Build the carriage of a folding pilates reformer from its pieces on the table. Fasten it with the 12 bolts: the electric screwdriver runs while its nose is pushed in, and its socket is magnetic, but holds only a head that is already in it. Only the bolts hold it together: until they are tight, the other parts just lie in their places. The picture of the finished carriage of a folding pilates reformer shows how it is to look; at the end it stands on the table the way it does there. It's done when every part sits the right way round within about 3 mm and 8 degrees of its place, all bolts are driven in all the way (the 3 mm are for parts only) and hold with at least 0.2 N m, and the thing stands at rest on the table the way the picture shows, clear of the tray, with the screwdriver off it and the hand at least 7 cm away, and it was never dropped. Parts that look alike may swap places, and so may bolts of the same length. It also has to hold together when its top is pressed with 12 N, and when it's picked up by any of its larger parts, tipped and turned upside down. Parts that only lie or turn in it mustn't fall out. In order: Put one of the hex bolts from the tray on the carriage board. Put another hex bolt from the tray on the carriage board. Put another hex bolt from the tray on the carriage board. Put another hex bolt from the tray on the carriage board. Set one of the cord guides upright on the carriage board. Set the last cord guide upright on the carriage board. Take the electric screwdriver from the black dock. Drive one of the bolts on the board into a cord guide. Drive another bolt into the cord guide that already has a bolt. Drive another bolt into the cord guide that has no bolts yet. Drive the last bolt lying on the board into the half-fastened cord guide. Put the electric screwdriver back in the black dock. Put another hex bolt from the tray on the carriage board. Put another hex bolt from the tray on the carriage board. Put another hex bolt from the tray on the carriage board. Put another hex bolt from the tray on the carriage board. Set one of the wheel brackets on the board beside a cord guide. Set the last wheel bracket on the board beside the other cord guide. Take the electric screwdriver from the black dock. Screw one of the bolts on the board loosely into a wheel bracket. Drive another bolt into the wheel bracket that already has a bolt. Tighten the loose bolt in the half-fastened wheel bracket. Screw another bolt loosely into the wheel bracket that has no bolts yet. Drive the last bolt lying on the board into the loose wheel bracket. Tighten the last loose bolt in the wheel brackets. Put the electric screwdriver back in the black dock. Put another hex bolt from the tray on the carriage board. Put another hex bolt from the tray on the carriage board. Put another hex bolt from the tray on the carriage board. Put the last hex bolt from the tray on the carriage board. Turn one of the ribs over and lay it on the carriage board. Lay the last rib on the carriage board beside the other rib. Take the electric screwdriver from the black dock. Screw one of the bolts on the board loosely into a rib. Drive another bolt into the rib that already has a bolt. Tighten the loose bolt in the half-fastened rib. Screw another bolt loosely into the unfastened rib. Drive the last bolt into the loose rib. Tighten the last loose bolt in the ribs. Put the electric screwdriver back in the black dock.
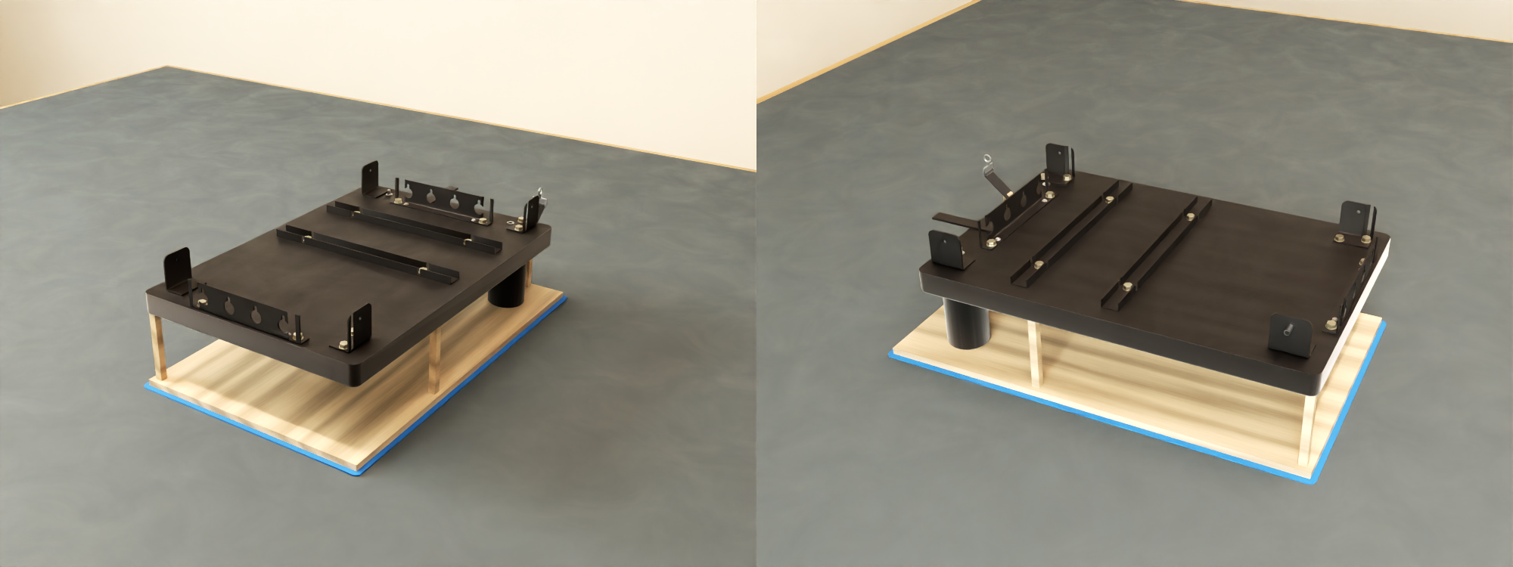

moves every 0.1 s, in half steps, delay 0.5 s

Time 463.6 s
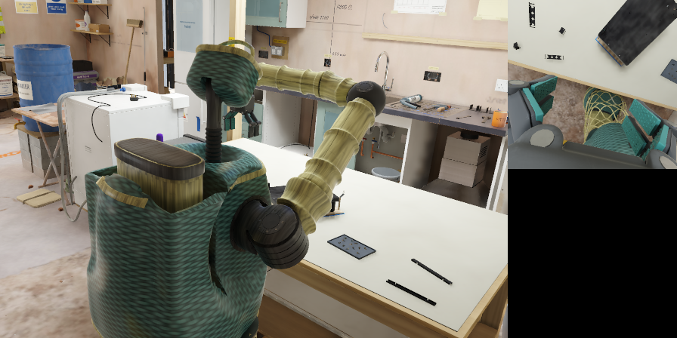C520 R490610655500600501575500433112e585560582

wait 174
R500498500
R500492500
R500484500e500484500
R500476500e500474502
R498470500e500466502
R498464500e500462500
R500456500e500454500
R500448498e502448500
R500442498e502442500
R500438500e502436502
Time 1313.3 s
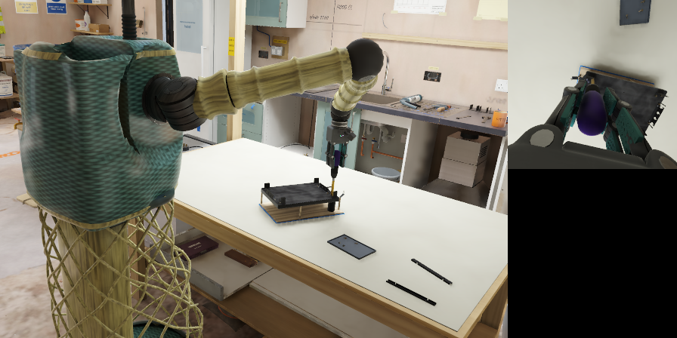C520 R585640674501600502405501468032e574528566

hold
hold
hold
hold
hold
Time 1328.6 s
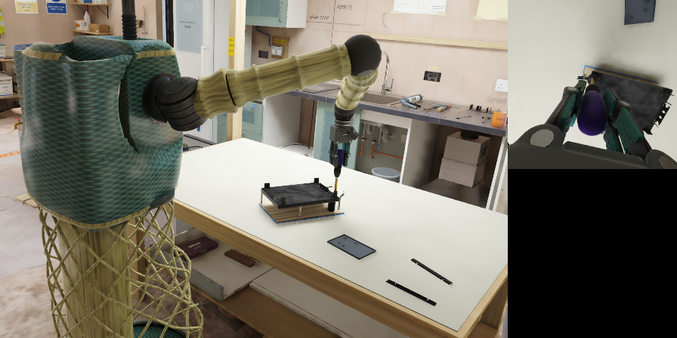C520 R588640677500600502405501469032e574526570

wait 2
R498500500
R498504500
R498508500
R498510500
hold
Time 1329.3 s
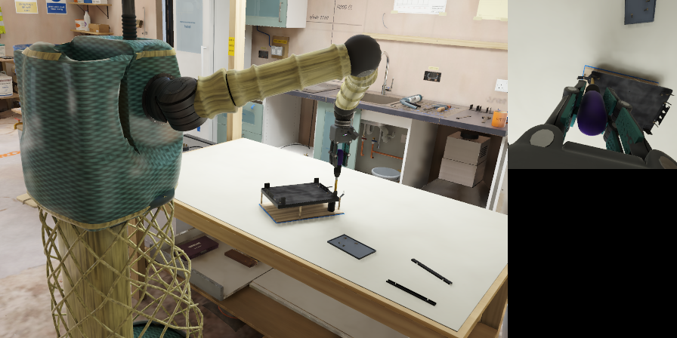C520 R588640677500600502405501469032e574526571

R500508500
hold
hold
R498504500
hold
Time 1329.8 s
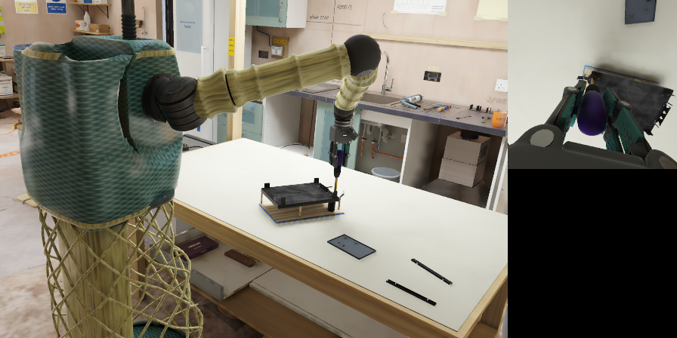C520 R588641677501600502405501469032e574527571

hold
R498506498
hold
R498504500
hold
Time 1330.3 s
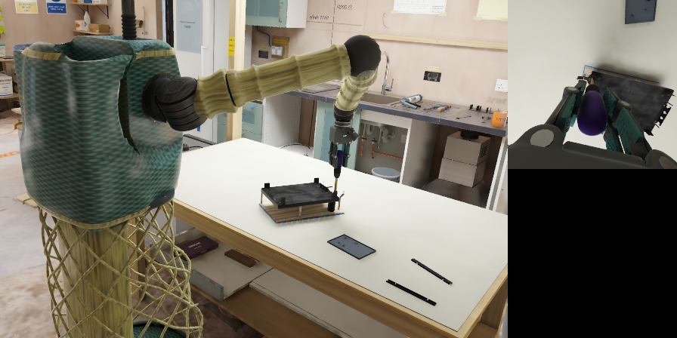C520 R588641677501600502405501469032e574527571

hold
hold
hold
hold
hold
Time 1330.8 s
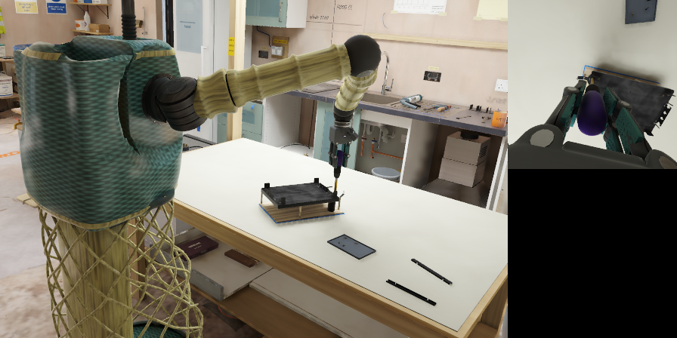C520 R588641677501600502405501469032e574527571

hold
hold
R500508500
R500510500
R498510500
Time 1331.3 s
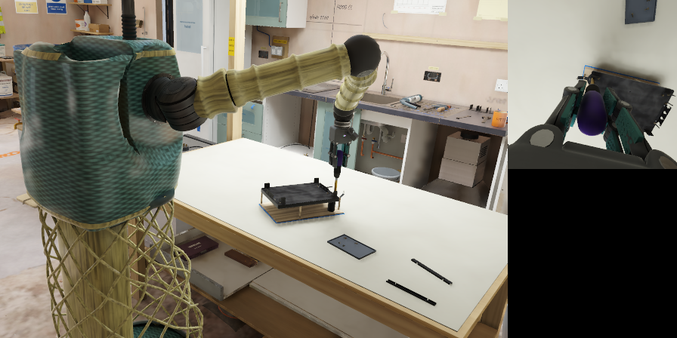C520 R588641677501600502405501469032e574527571

hold
R498508498
R500510498
hold
hold
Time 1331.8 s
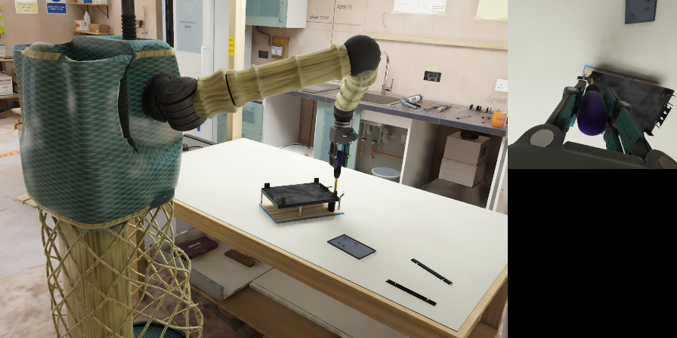C520 R588641677501600502405501469032e574527572

hold
R498510500
hold
hold
hold
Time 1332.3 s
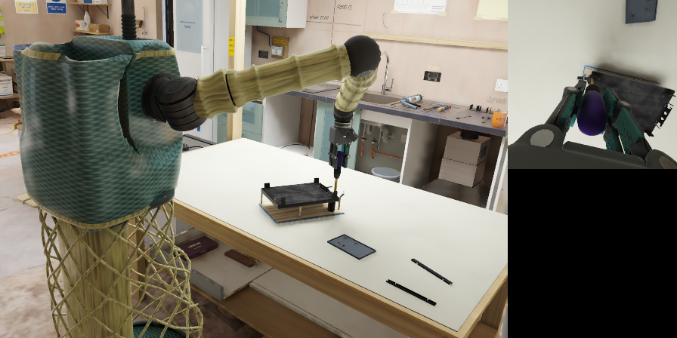C520 R588642677501600502405501469032e574527571

R500510498
hold
R498510500
R498510500
hold
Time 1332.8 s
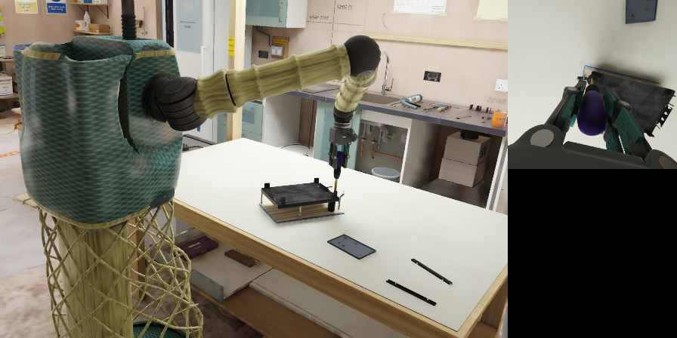C520 R588642677501600502405501469032e574527572

R498510498500500502500
hold
hold
hold
R498510500
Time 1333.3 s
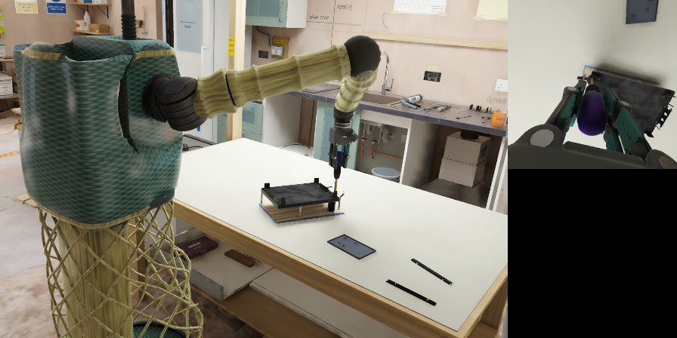C520 R588642677501600502405501469032e574527572

hold
hold
hold
hold
hold
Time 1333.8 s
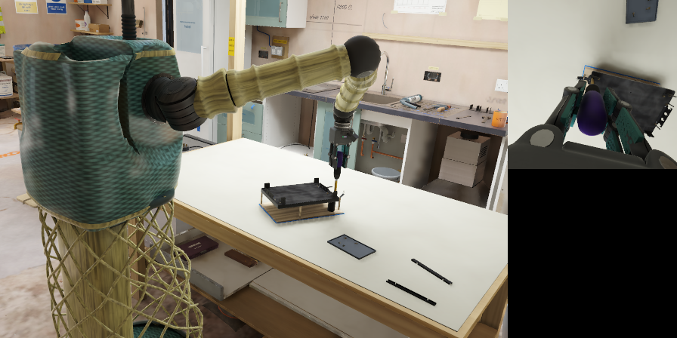C520 R588642677501600502405501468032e574527572

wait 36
R498504498
R500496498
R498480498
R498464498
R496446500
R496444502
R498458502
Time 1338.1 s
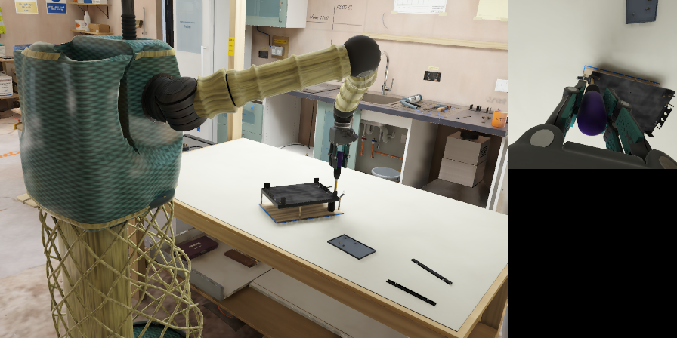C520 R588642677501600502405501468032e574527571

R500472500
R500486500
hold
hold
hold
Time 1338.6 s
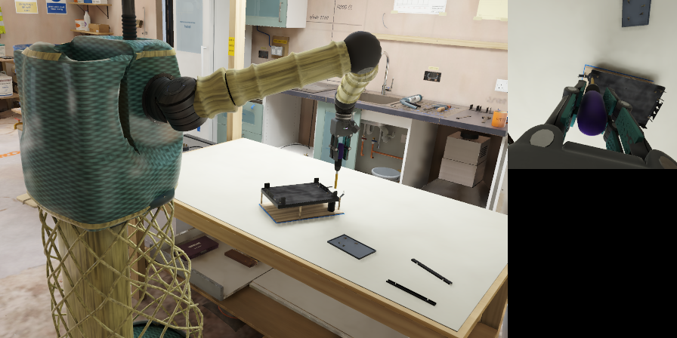C520 R588631677500600502405501468032e573523568

hold
hold
hold
B500500502
R494496508 B500500509
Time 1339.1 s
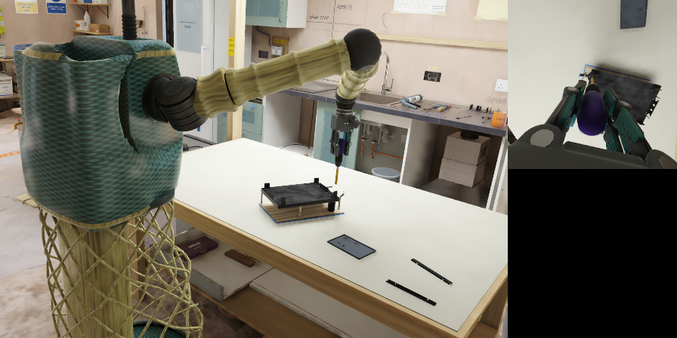C520 R588629677500600502405501469032e572522567

R486496528500496500500 B500500520
R475498552500492498500 B500500533
R463500564498490498500 B500500545
R455498567498490498500 B500500555
R455496559500490500500 B500500562
R461496547502492500500 B500500569
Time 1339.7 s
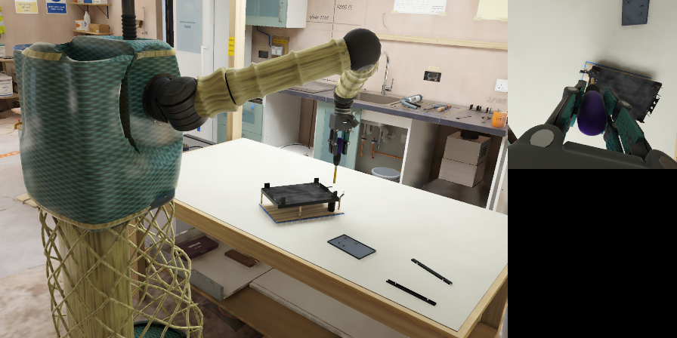C520 R585628685500600502407500464032e573522575

R466496536502494500500 B500500574
R472498526500494500500 B500500575
R480498514 B500500574
R492494502 B500500571
R506494492502502500500 B500500565
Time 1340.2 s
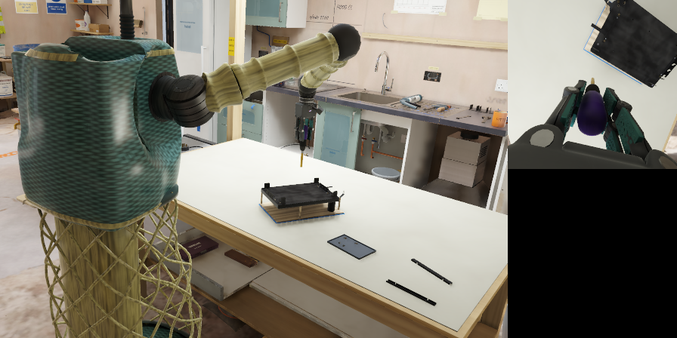C520 R547629738500600501422501438032e567521629

R522496486502504500500 B500500558
R536498480502506500500 B500500549
R546498475500506500500 B500500538
R558496469500508502500 B500500526
R568496465500510502500 B500500512
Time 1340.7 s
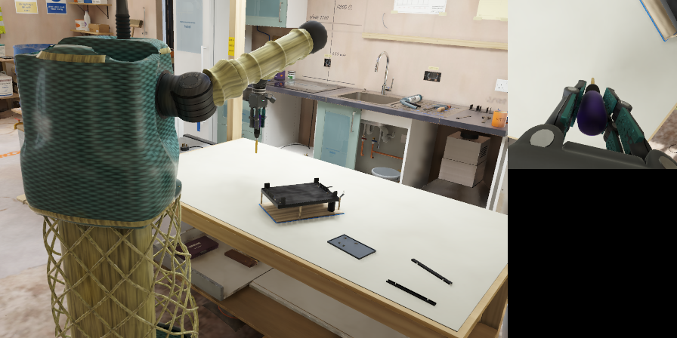C520 R497629776499600501443501418032e547521677

R572498463500510500500
R562498469500510500500
R538496480
R516496490498502498500
R504498496498502498500
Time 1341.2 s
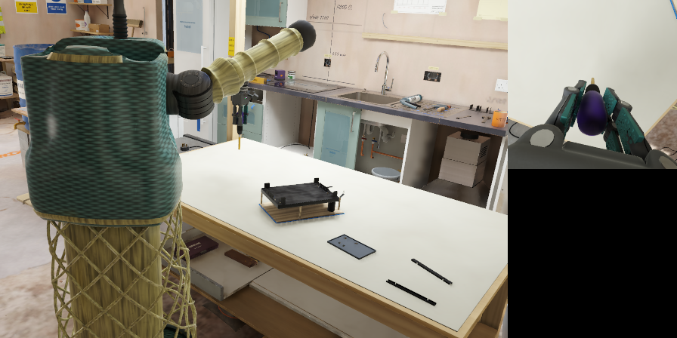C520 R487629781499600502448501415032e545521686

hold
hold
hold
hold
hold
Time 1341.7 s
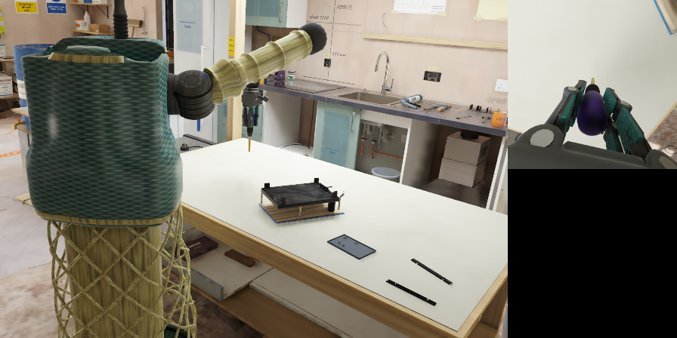C520 R497629776499600501443501418032e551522679

hold
hold
hold
R496498500
R486498498500502500500
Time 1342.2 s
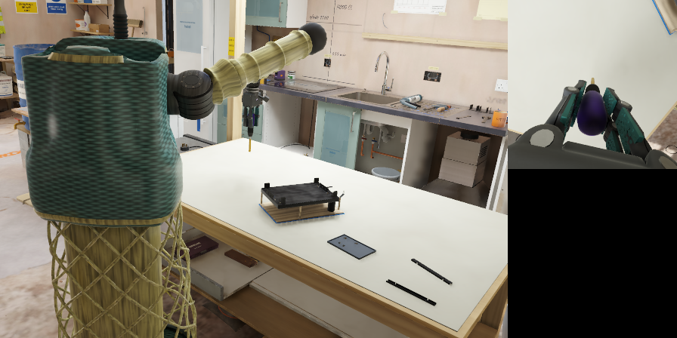C520 R497629776499600501443500418032e551522679

R474496498500504500500
R454496499500508500500
R434498499500512500500
R418500499500514500500
R408498497500514500500
R404498497500514500500
R404496497500516500500
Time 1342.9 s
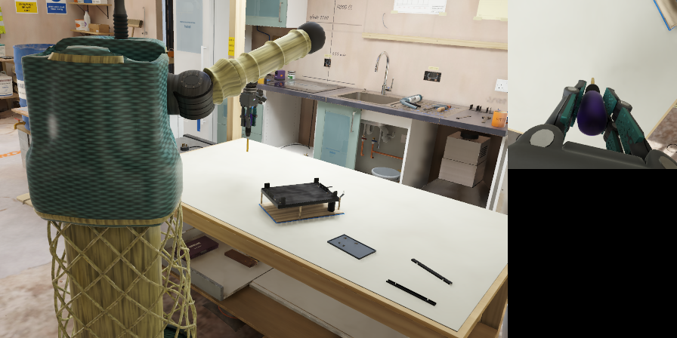C520 R492629776499600501440500420032e548521681

R402494497500516500500
R402494497502516500500
R404496495500516500500
R406498493500516500500
R402498495500516502500
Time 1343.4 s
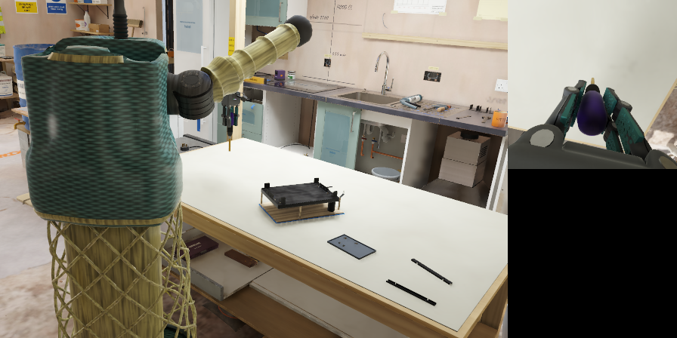C520 R467629776500600501429500429032e535516693

R398498497500516502500
R400498497500516500500
R402498497502516500500
R404498497502514500500
R406500497500514500500
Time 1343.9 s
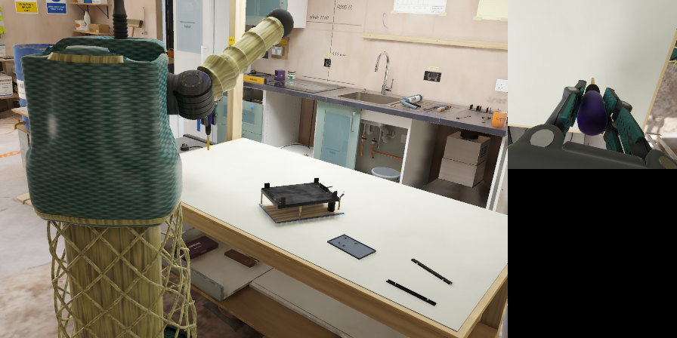C520 R440629775500600502419501441032e518511704

R408502497500516502500
R406502499502516502500
R408500497502516500500
R416500497500514500500
R432504497500510500500e438500515
